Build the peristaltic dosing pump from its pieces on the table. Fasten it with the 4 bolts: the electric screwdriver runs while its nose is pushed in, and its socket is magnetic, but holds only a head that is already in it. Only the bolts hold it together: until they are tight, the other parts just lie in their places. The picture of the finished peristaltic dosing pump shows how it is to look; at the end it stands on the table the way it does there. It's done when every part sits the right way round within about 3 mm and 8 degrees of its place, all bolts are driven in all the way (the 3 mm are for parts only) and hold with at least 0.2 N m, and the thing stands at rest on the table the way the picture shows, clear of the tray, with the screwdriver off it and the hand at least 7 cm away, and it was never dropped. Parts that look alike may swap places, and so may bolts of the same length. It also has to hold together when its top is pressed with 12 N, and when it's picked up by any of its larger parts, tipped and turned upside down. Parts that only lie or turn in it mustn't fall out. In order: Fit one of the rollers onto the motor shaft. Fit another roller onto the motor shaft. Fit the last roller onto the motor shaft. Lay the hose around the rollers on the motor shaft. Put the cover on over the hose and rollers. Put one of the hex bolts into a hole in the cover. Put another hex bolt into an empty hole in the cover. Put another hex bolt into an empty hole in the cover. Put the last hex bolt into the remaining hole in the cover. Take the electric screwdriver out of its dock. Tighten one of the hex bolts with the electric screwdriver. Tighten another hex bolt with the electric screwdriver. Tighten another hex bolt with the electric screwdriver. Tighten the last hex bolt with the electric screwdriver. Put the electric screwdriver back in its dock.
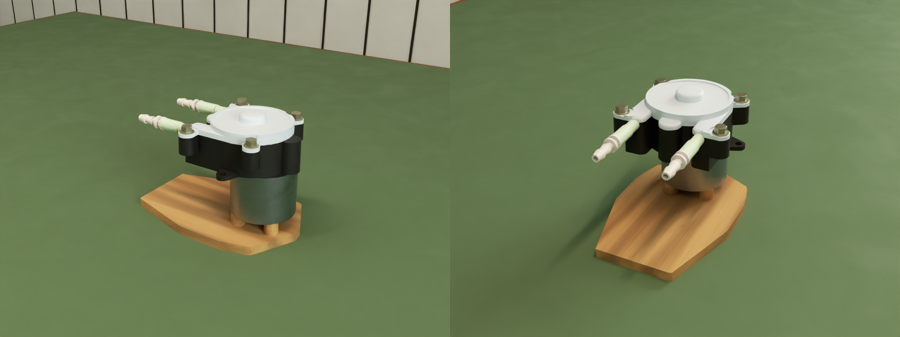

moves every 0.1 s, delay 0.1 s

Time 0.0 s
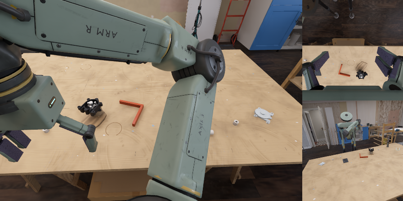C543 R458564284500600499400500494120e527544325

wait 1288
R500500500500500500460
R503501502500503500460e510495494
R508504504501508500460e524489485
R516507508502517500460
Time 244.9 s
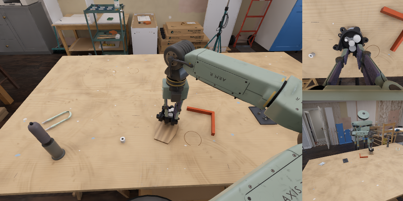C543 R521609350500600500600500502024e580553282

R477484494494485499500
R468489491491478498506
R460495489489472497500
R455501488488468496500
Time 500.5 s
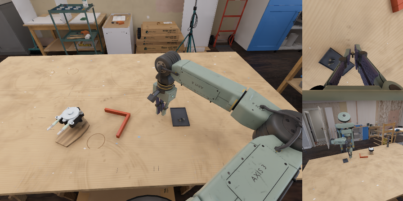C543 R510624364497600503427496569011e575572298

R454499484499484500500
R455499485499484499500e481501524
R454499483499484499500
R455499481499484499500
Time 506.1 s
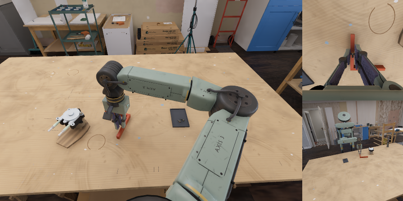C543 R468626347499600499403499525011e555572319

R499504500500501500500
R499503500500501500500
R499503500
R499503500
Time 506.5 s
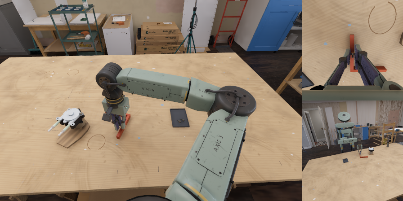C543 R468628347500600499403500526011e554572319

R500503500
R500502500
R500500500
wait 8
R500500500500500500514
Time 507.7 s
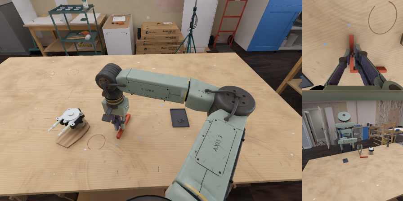C543 R468628347500600499403500526011e554573319

R500500500500500500510
hold
hold
hold
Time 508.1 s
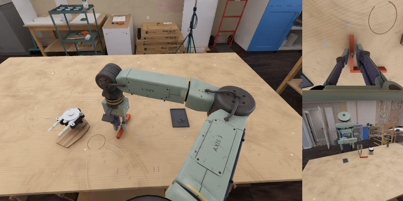C543 R468628347500600499403500526021e554573319

R500500500502500500500
R500500499504500499500
R500500499508500497500
R500499500513499496500
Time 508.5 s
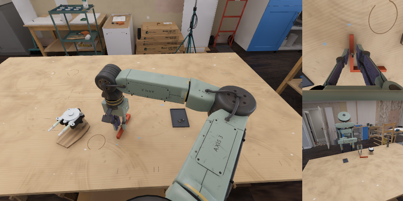C543 R468629347501600503404500526021e554571319

R499499500518499495500
R499500500521500494500
R500500500524500493500
R500500500523500493500
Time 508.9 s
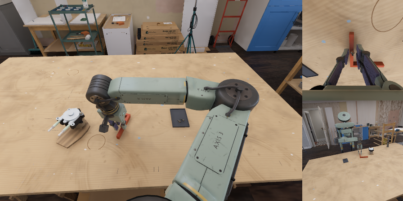C543 R468629347507596527403500526021e553566319

R500501499523500494500
R500501499523500494500e478491511
R500501499523500493500
R499501499523500493500
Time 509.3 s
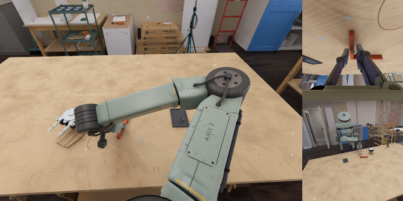C543 R468629347516580558403500526021e546560322

R499500500521500494500e458484514
R499500500519500495500
R499499500515500496500e465492510
R500500499510500497500e473494507
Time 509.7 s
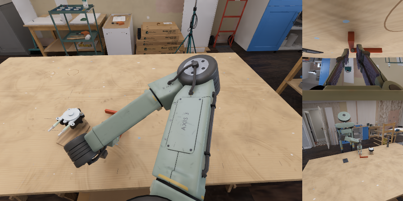C543 R468629347521556580403500526021e530555328

R500500499505500498500
R500500499502500499500
hold
hold
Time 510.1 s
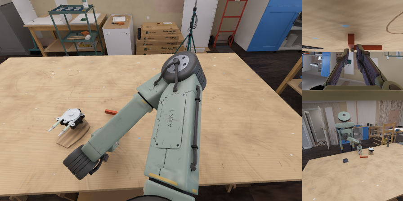C543 R468630346523547585403500526021e522554330

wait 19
R499499500
hold
hold
hold
R500500500500500500479
hold
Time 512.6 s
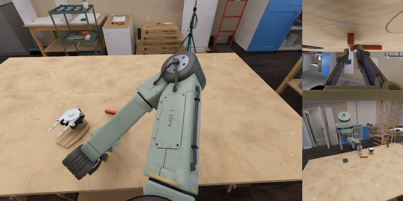C543 R467629346523547585403500526021e522554330

hold
hold
hold
hold
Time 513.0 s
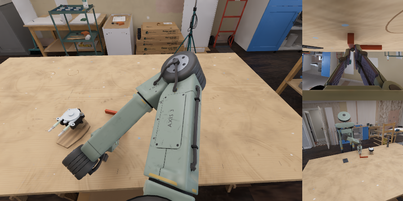C543 R467629346523547585403500526011e522554330

hold
hold
hold
hold
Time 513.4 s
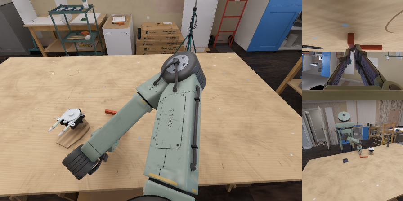C543 R467629346523547585403500526011e522554330

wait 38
R500498500499500500500
R500495501496500501500
R500491501492500502500
R501487501487501504500
R501484502480500506500
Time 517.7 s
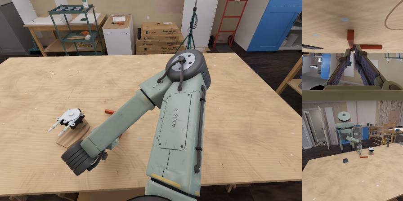C543 R467627346522553582403501526011e526551328

R500481504476500507500
R499481503474501508500e542506480
R495481502474506509500
R488481500477513510500
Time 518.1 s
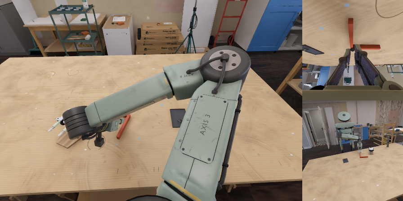C543 R467620347517578560404501527011e543548320

R478480497481522509500
R469482494486531508500
R461485491490537508500
R457488489492540508500
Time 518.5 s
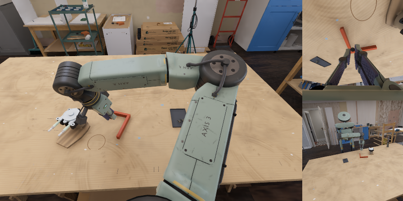C543 R459611346518594529417499555011e537549323

R454491489494543509500
R454494489495543510500
R457497490497540510500
R462500492498536510500e478506506
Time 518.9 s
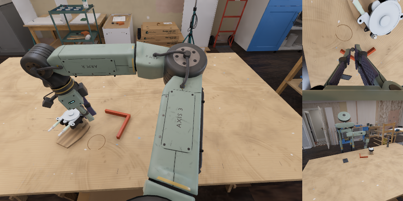C543 R437606340517598505471500596011e516549330

R470502494499529508500e485511506
R480502495500520506500
R489501497501512504500
R496500499
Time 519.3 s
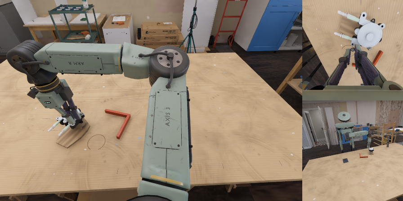C543 R426607338509600499506500600011e511551331

R499501500
hold
R500500500
hold
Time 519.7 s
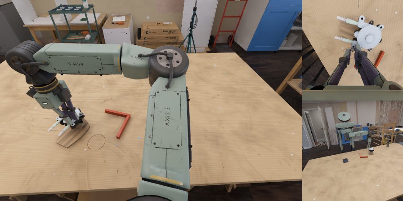C543 R425607338507600500511500599011e511551331

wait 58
R500501500501500499500
R499503500502500499500
R499504501503500500500
R499504501
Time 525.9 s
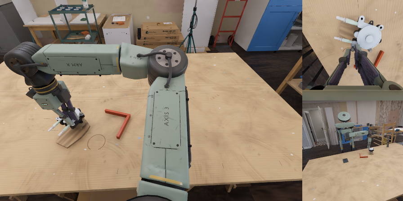C543 R425608338508600502511498599011e510551331

R500504501502500500500
hold
R499502500500499501500
R499501500500500502500
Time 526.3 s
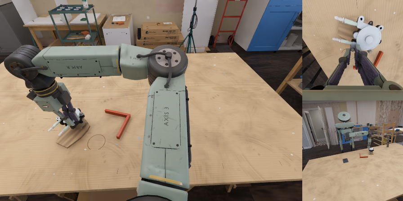C543 R425609338507600504511495599011e510551331

R500501500500500504500
R501501500501500505500
R501501500501500506500
R500501500500500505500
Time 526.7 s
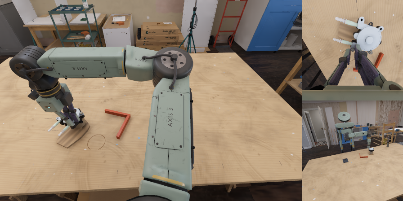C543 R425610338500600505511495599011e515552331

R500501500500500505500
R501501500501500505500
R501501501501500505500
R501502500500500505500
